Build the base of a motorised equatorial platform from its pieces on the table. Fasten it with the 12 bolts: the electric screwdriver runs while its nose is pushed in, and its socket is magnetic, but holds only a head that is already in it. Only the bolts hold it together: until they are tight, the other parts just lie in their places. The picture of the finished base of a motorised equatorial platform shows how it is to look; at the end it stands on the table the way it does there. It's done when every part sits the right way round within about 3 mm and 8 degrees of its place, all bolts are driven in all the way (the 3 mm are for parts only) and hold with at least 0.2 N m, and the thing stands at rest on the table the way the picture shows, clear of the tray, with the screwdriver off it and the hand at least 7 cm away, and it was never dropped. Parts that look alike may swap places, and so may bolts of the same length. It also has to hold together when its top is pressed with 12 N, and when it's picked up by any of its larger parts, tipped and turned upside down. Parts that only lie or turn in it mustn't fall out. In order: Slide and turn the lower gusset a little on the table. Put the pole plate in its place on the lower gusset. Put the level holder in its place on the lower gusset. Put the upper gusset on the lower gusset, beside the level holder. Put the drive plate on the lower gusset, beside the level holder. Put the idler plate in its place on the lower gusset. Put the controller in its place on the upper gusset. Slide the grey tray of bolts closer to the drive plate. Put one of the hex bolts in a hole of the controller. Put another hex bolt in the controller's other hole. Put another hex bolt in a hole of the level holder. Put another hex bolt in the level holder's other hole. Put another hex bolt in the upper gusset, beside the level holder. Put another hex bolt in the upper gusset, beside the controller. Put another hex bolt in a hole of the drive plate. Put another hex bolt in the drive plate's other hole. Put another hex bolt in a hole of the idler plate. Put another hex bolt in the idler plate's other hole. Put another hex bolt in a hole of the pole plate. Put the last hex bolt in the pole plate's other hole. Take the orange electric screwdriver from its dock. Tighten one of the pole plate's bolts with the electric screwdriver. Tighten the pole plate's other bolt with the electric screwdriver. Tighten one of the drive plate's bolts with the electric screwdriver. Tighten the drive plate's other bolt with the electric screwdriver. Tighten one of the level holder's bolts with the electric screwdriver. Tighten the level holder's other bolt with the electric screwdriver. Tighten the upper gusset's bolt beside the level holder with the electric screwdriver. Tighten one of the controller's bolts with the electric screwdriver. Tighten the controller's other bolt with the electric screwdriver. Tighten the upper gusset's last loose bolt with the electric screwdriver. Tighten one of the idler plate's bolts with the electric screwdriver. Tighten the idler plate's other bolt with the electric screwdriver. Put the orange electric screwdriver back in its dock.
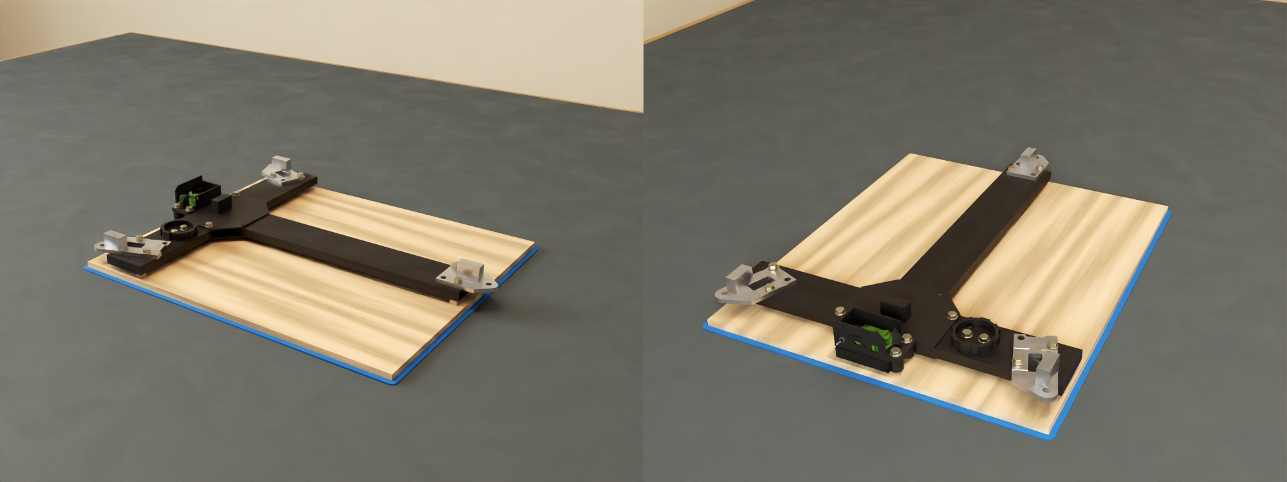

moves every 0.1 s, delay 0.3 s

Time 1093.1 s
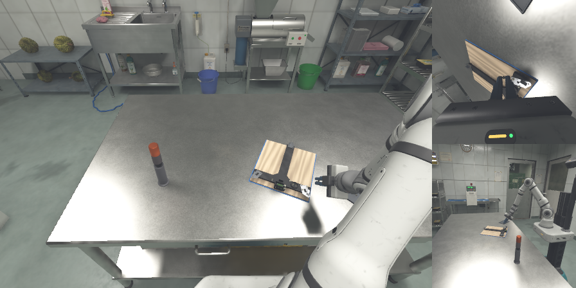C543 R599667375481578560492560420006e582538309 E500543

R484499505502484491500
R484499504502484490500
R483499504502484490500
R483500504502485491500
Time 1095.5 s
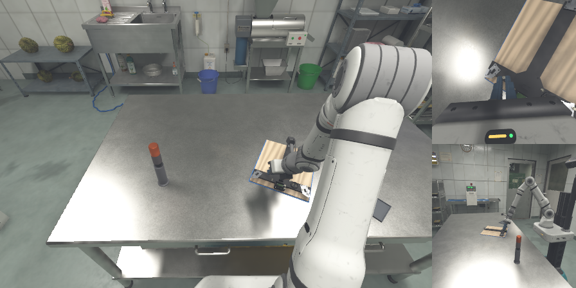C543 R556669387473586544596520520006e558535320 E500543

R489507503503488494500
R493511502502492497500
R496511501501496498500
R499509500
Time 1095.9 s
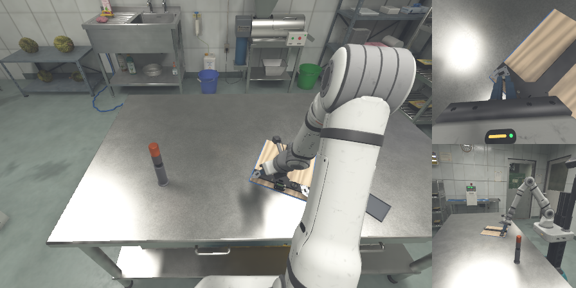C543 R549671389473586542590506544006e554537323 E500543

R500505499500500500500
hold
hold
R500500500
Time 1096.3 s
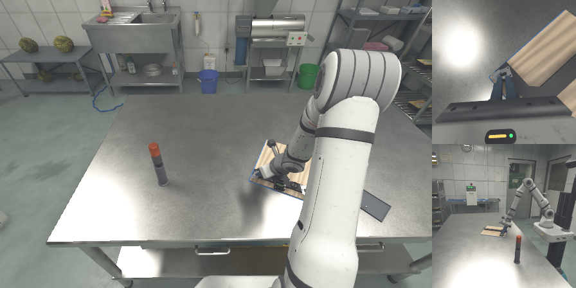C543 R548675389473587542588505547006e554539326 E500543

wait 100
R500500500
R500501500
R500502500
R500502500
R500502499
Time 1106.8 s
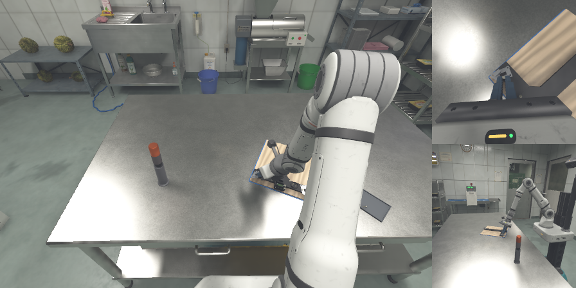C543 R548675389473587542588505547006e554539326 E500543

R500502499
R500502500
R500502500
hold
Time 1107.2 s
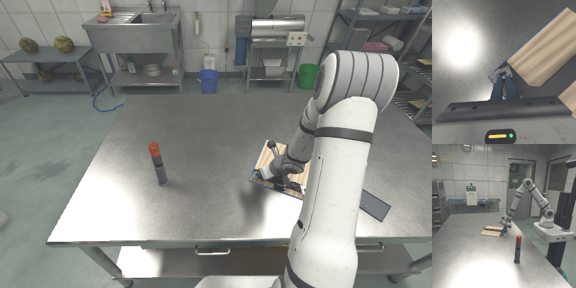C543 R548676389473586542588505547006e555540327 E500543

hold
R500500500
hold
hold
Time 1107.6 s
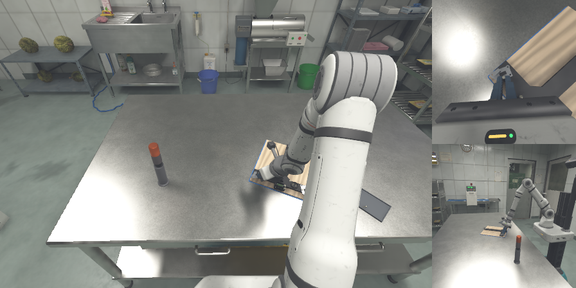C543 R548677389473587542588505547006e555541328 E500543

hold
hold
hold
hold
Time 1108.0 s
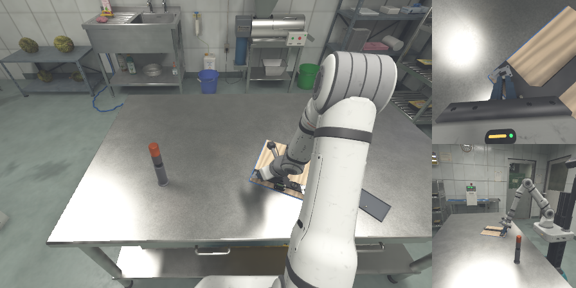C543 R548677389473587542588505547006e555541328 E500543

hold
hold
hold
hold
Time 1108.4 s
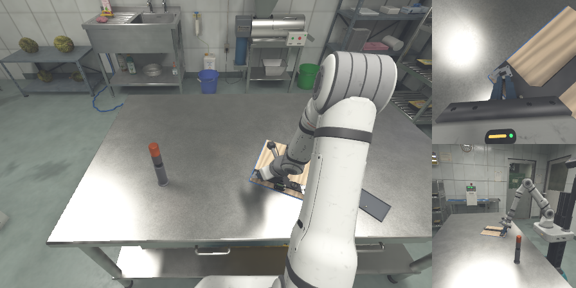C543 R548677389473587542588505547006e555541328 E500543

hold
hold
hold
hold
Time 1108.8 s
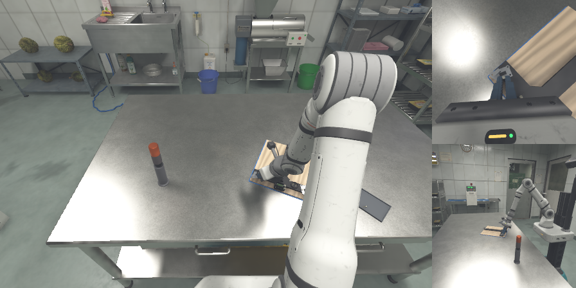C543 R548677389473587542588505547006e555541328 E500543

hold
hold
hold
hold
hold
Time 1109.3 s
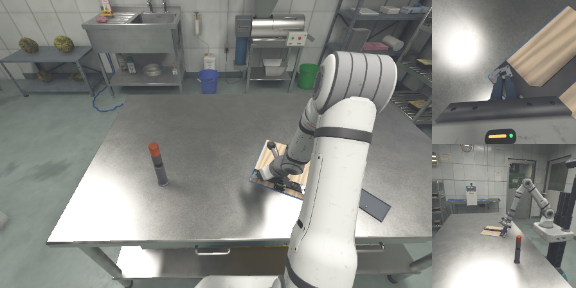C543 R548677389473587542588505547006e555541328 E500543

hold
hold
hold
hold
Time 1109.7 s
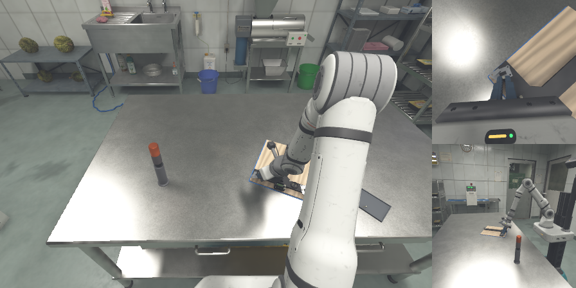C543 R548677389473587542588505547006e555541328 E500543

hold
hold
hold
hold
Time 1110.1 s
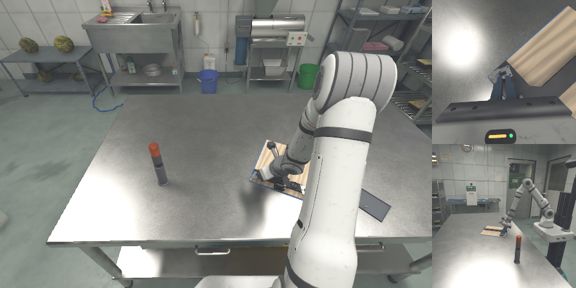C543 R548677389473587542588505547006e555541328 E500543

hold
hold
hold
hold
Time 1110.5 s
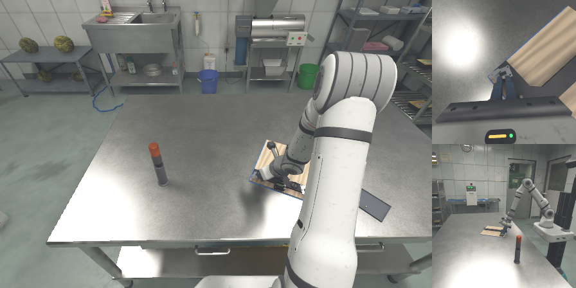C543 R548677389473587542588505547006e555541328 E500543

hold
hold
hold
hold
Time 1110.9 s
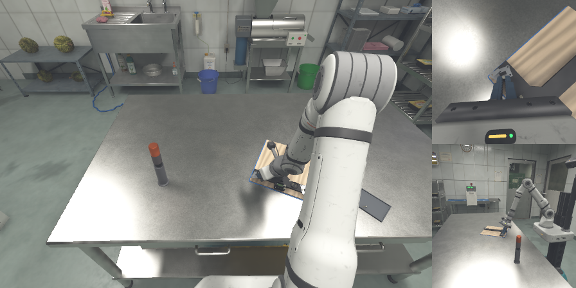C543 R548677389473587542588505547006e555541328 E500543

hold
hold
hold
hold
hold
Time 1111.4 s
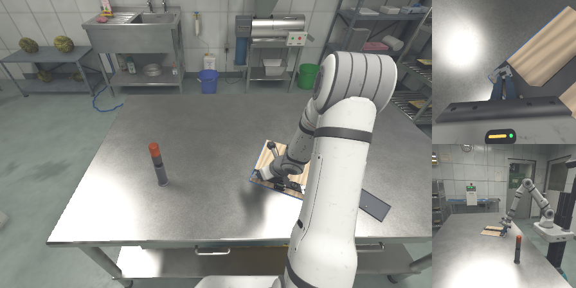C543 R548677389473587542588505547006e555541328 E500543

hold
hold
hold
hold
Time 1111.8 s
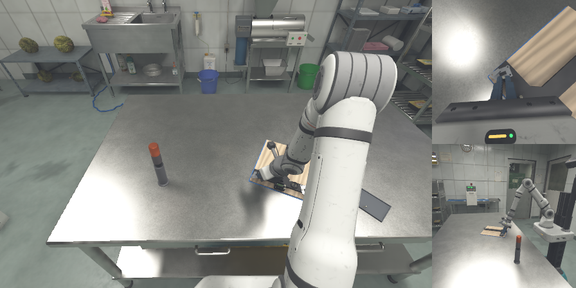C543 R548677389473587542588505547006e555541328 E500543

hold
hold
hold
R500500500500500500514
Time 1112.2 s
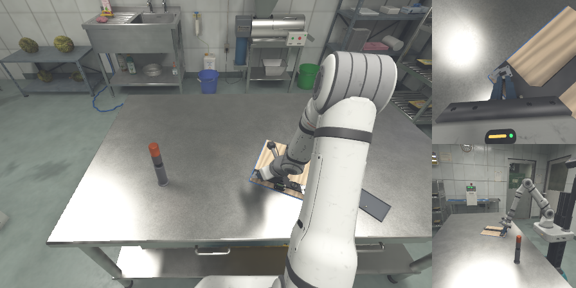C543 R548677389473587542588505547006e555541328 E500543

R500500500500500500505
hold
hold
hold
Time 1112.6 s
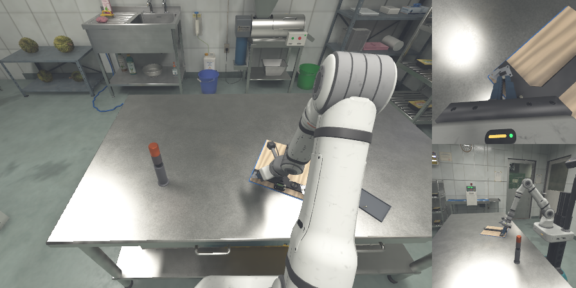C543 R548677389473587542588505547006e555541328 E500543

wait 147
R500499500
R500495500
R500491499
R502486499499501501500
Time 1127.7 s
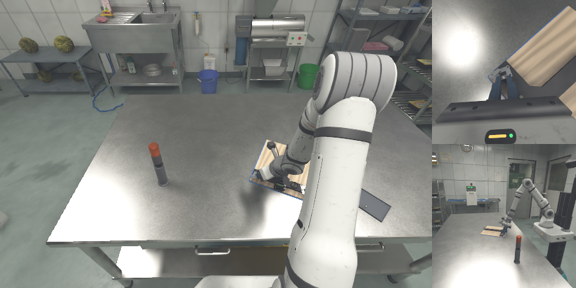C543 R548677389473587542588505547011e555541328 E500543

R504482499499504502506
R508485498499508504500
R512490497498512507500
R516495497497515509500
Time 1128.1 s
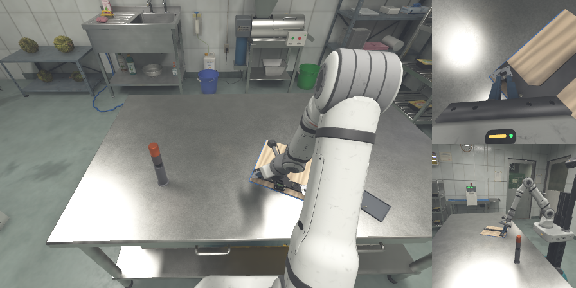C543 R548673389472587542588506547011e554538325 E500543

R518497497496516509500
R518498496497516509500
R517497496497516510500
R517497496497516510500
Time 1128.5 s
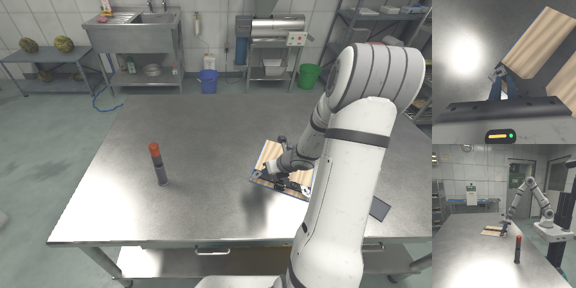C543 R553668388472585544594516531012e557536321 E500543

R518497497497516510500
R518498497497516510500
R518498496497516510500
R517497496497515510500
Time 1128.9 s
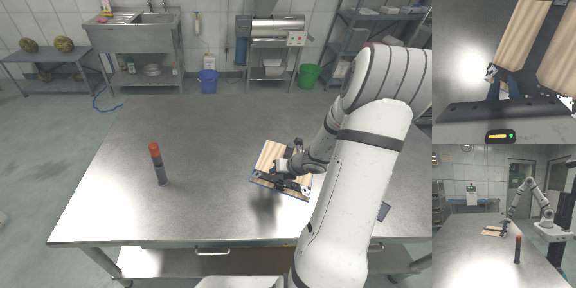C543 R561667386470583547595530506017e562536319 E500543

R517497496497515510500
R517498496497516511500
R518498496497516511500
R518498496497515510500
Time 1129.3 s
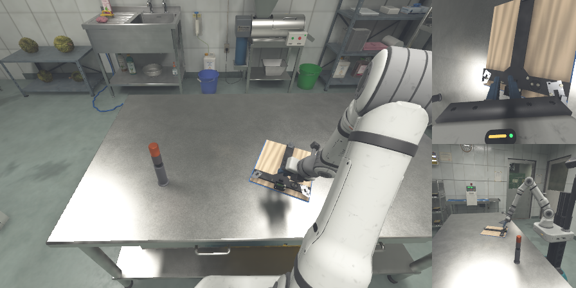C543 R569666384469581550588544482017e567536317 E500543

R518498496497515510500
R518499496497515511500
R518499496497515511500
R518499496498515511500
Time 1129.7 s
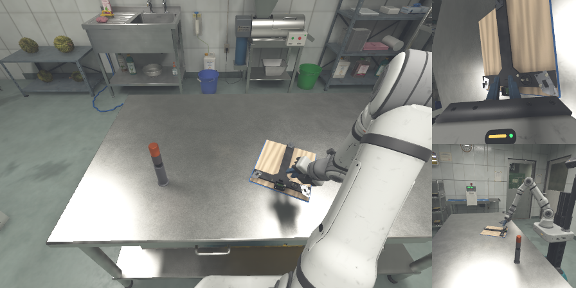C543 R577665382469578554570557458017e572536314 E500543

R518499496498515512500
R519500496497515512500
R518500496497515512500
R519500496498515512500
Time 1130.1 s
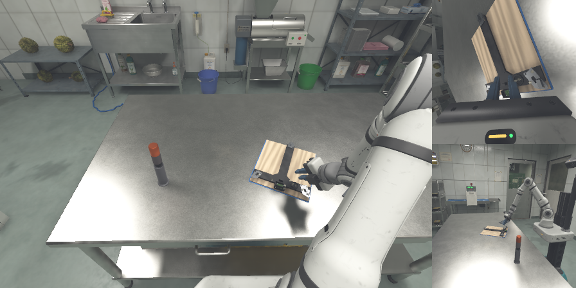C543 R585665381469575559548566442017e578538313 E500543

R519500496498515512500
R519501496498514512500
R519501496498514512500
R519501496498514512500
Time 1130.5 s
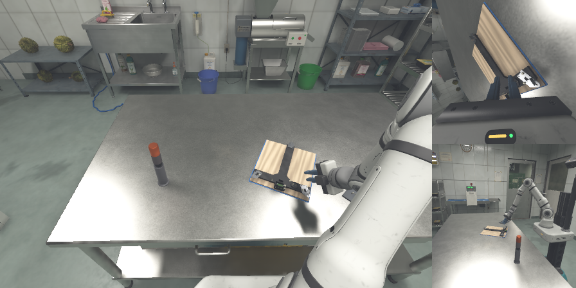C543 R592665379469572562524570432017e582539311 E500543

R519500496498514513500
R519501496498514513500
R519502496498514513500
R519502496498513513500
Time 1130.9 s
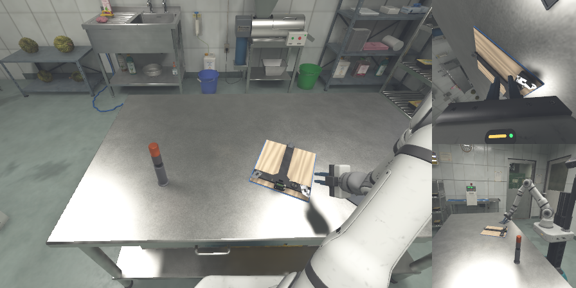C543 R601665377470567567492569428017e589542309 E500543

R519502496498513513500
R519503496499513514500
R520503496499513514500
R520503495499513514500
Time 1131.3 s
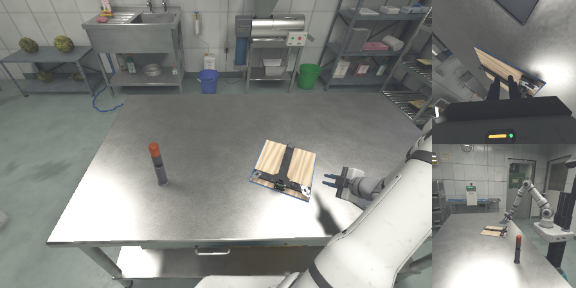C543 R609666376470564571467563429017e593544308 E500543

R520503495499513514500
R520504496499512514500
R520504496499512514500
R521504495499512515500
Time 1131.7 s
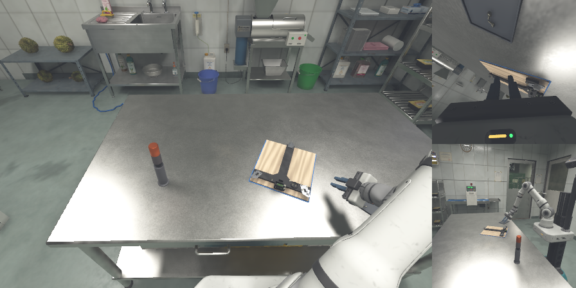C543 R618667374472559576438550439017e601549305 E500543

R521504495499512515500
R521504496499512515500
R521504496499512515500
R521505495500511515500
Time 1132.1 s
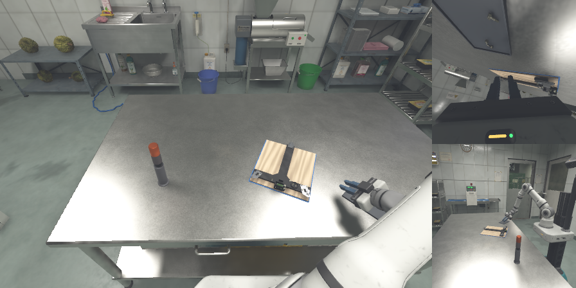C543 R626669372473554579421535450017e606553304 E500543

R521506495500510515500
R518508496500509512500
R513510497500507509500
R507510498500504505500
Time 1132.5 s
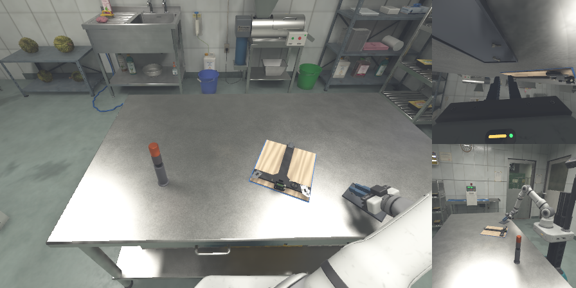C543 R635671370475549583408514464017e612559302 E500543

R503508500
R500505500
R500502500500500500500
hold
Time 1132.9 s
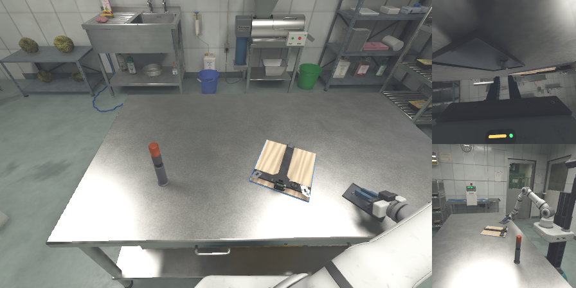C543 R641675369477546586403500474017e616564300 E500543

hold
hold
hold
hold
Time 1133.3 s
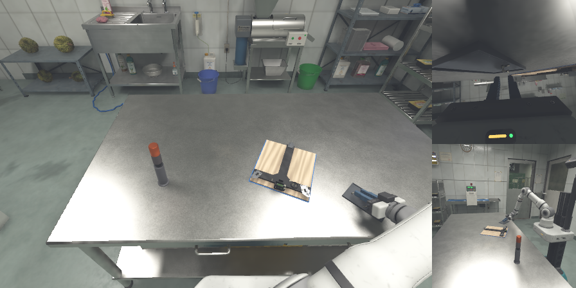C543 R641676369477546586403500474017e617566301 E500543

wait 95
R500501500500501500500
R500502501500501500493
R499505501500501500500
R499506501500502500500
R500506501
R500505501
R500504500
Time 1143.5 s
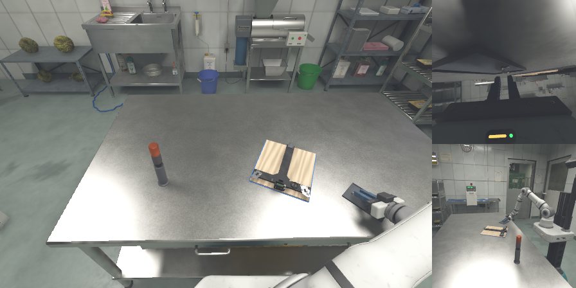C543 R641678369479546586403500476010e617566301 E500543

R500503500
R500503500
hold
R500502500
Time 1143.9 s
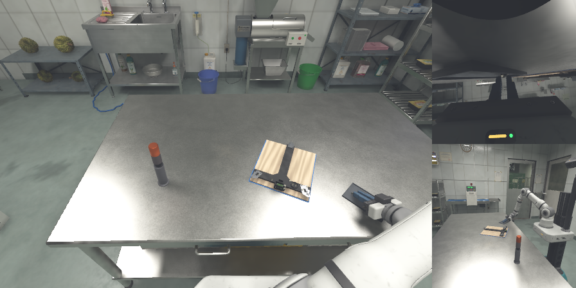C543 R641680369479546586403500477010e618568302 E500543

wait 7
R500502500499500500497
hold
hold
R500502500500500500497
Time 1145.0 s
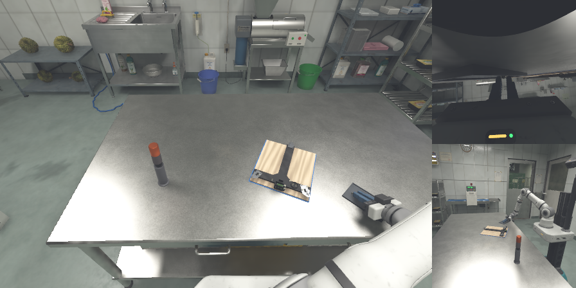C543 R641680370479545587403500477010e618568302 E500543

hold
hold
hold
hold
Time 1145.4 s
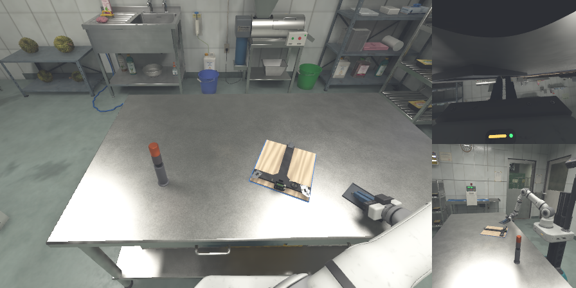C543 R642680370479545587403500477006e619568302 E500543

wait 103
R500500500
R500496500
R496489501498500500500
R490483503496500499500
R480482506492499497500
R469485509488498495500
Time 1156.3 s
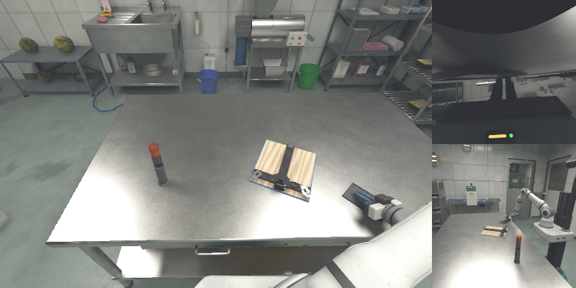C543 R641679369479546587403500477006e618568302 E500543

R461487511485498494500
R456489513483498494500
R455490514483498494500
R455491514483498494500
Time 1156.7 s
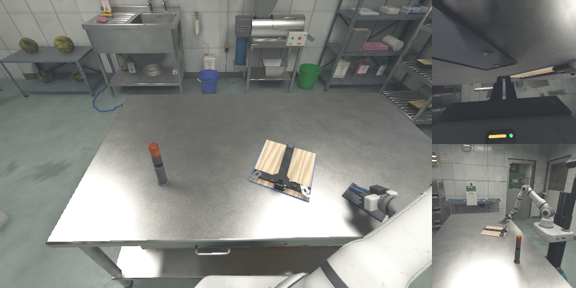C543 R633672372480556581403501475006e608556304 E500543

R457492513484498494500
R460494512485498495500
R465495510486498495500
R470496509488498496500
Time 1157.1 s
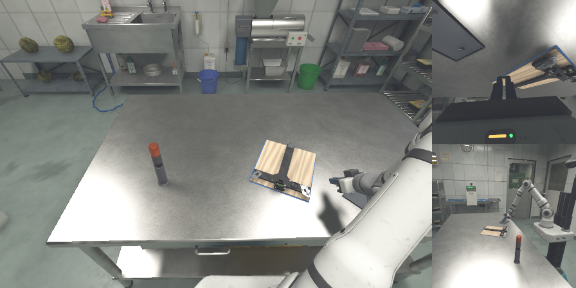C543 R611668378485578561404504471006e584540311 E500543

R474497508490499497500
R477498507491499497500
R479499506492499497500
R480500506492499497500
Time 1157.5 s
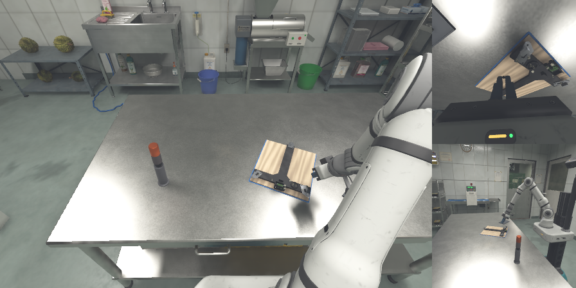C543 R596666383490589544405505468006e572536314 E500543

R479500506492499498500
R477500507492499498500
R476500507491499497500
R474501507489499496500
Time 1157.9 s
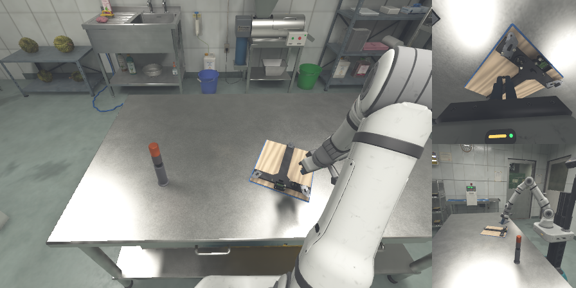C543 R588665385493594534406505466006e566535316 E500543

R469502509488499495500
R463503511486499495500
R459504512484498495500
R457505513483498494500
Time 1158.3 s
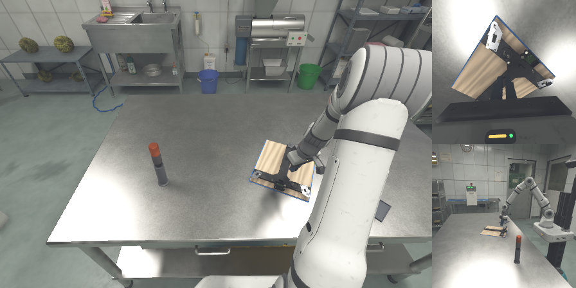C543 R576666389498598518407505463006e557537323 E500543

R457506513484498494500
R459508512485498494500
R468511510488499496500
R480513507492499498500
